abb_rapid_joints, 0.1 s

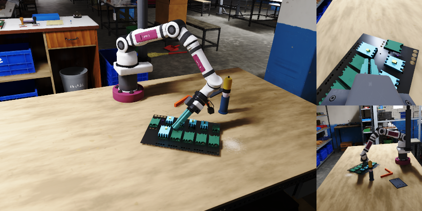R joints -31 63 78 -67 85 137, 421 73 36, 4 -72 -69, -96 17 -23, 6. Camera 1222 -380 621, -80 37 -47, 41 91 2
MoveAbsJ [-31.1,62.8,77.8,-67.0,85.2,137.3], vmax, fine, tool0;
g_MoveTo 6.1;

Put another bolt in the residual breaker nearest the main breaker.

MoveAbsJ [-31.1,63.0,77.8,-67.0,84.9,137.6], vmax, fine, tool0;
g_MoveTo 0.0;
